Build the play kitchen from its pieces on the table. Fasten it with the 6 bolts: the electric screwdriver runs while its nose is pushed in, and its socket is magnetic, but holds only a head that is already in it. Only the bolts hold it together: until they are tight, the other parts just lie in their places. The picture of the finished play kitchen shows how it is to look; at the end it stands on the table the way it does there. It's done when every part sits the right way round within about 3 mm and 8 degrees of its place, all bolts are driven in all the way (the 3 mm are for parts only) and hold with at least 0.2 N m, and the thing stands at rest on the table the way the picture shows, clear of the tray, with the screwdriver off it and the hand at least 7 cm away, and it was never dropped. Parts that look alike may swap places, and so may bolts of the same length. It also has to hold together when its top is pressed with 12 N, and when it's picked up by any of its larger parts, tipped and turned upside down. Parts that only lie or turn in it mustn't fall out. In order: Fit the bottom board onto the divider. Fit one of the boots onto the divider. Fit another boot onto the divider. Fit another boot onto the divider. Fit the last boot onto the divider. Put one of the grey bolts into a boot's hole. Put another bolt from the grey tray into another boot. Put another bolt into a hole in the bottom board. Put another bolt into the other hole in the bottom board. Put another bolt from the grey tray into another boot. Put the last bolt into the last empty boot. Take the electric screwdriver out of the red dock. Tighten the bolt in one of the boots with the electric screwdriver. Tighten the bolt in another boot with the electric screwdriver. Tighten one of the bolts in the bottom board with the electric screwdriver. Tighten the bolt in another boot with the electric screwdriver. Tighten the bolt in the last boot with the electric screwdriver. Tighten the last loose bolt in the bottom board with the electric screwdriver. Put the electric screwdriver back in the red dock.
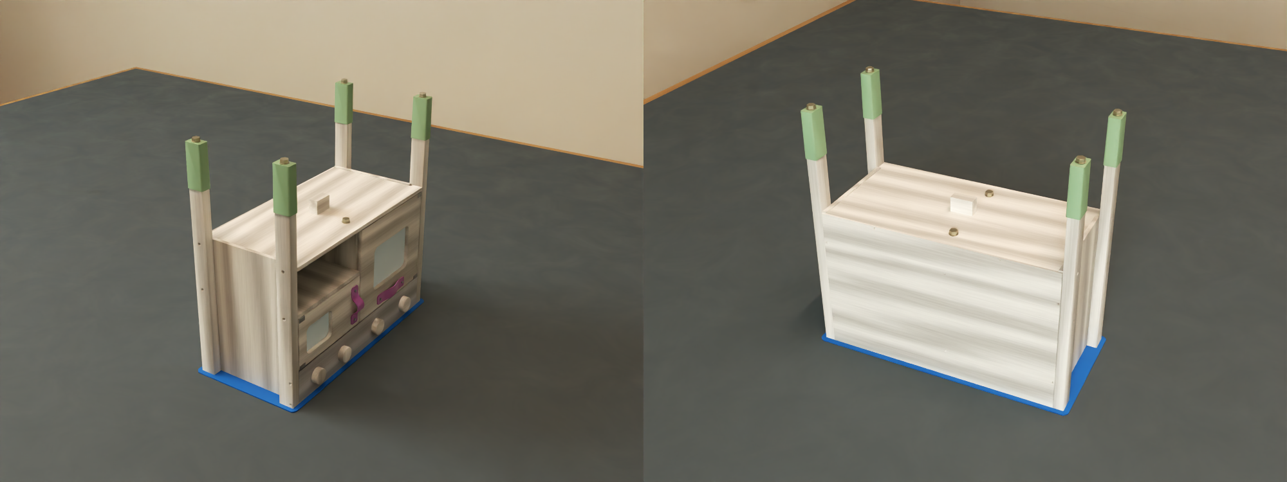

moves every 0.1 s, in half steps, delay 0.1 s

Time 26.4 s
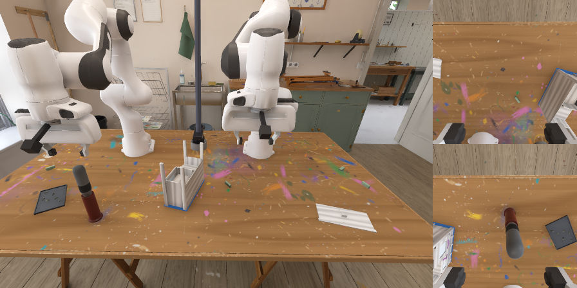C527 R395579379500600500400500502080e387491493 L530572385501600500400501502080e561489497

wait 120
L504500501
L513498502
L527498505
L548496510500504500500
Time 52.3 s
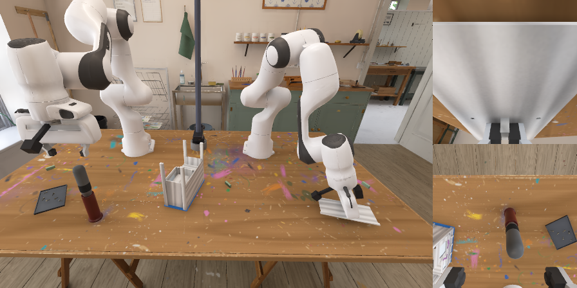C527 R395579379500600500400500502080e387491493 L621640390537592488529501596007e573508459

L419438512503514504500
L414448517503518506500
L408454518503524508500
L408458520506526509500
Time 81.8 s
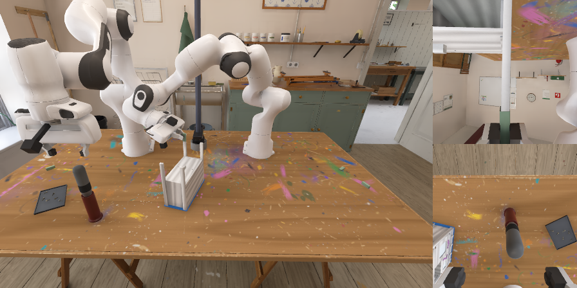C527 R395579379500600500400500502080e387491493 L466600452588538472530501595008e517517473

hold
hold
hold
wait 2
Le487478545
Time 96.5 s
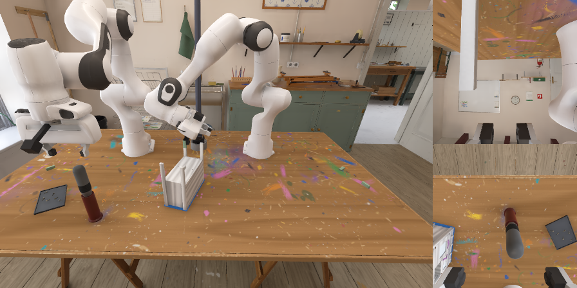C527 R395580379500600500400500502080e387491493 L497593451590543491510500599024e535498487

L594506492500468514500
L590506495500468512500
L588508495498468513500
L586510495496466513500
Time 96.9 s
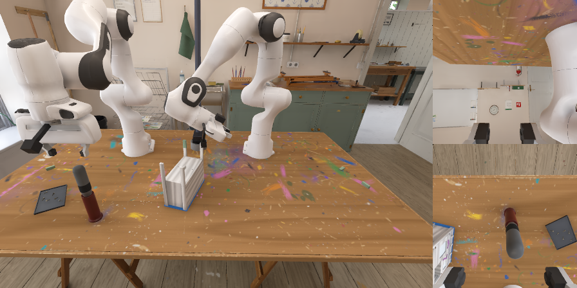C527 R395580379500600500400500502080e387491493 L517595449585551511487500599030e546492496

L586508495496466513500
L585506498496468513500
L585504498496468513500
L586504495496468511500
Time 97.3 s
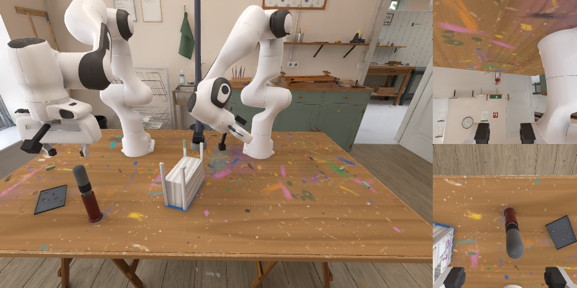C527 R395579379500600500400500502080e387491493 L536596448575559530463500593030e554489504

L586508493494468511500
L586510493492470510500
L588508493492470510500
L588506493492468510500
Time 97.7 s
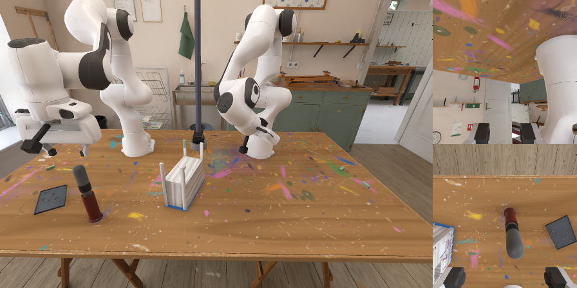C527 R395580379500600500400500502080e387491493 L555598446561566543442501582030e559488509

L590506493492468510500
L590506493491468508500
L588506493491468508500
L586508493489470506500
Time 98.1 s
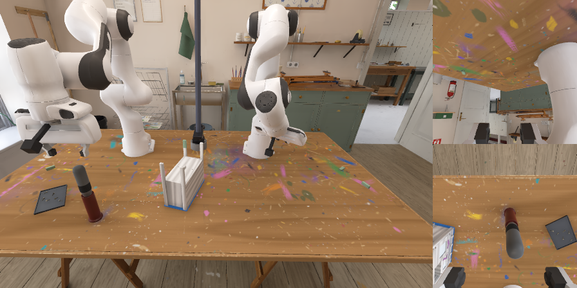C527 R395579379500600500400500502080e387491493 L574599444545573552424500565030e563488512

L586510493489470506500
L586512493489470504500
L586512493489468504500
L586512491489468504500
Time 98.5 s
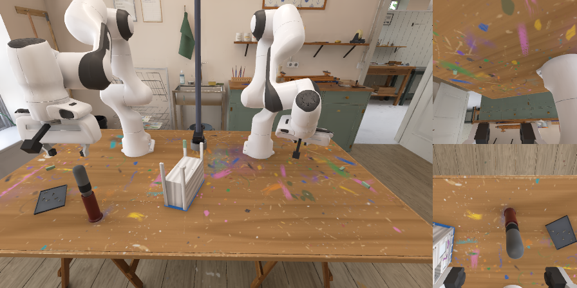C527 R395579379500600500400500502080e387491493 L593601443528579555411501545030e566488510

L586514491489470504500
L586516491488470502500
L586516491488468502500
L588516491488468500500
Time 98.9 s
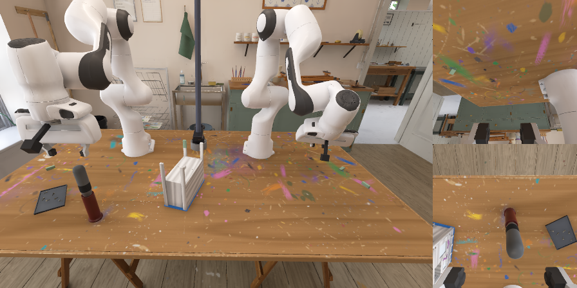C527 R395579379500600500400500502080e387491493 L612604441513584553403500523030e570488504

L588516491488470500500
L586518491488470500500
L585522489487468498500
L587524489487468498500
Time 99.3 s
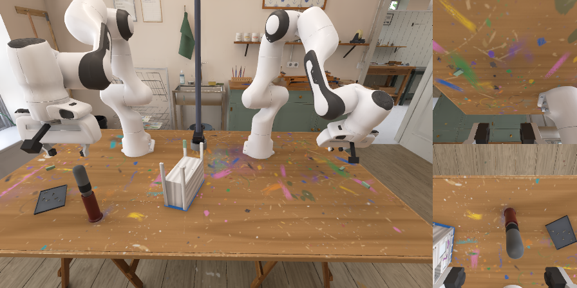C527 R395579379500600500400500502080e387491493 L631608439500588547400500499030e577490497

L590526491487470498500
L592532492489474496500
L592538490489476496500
L592544490491478495500
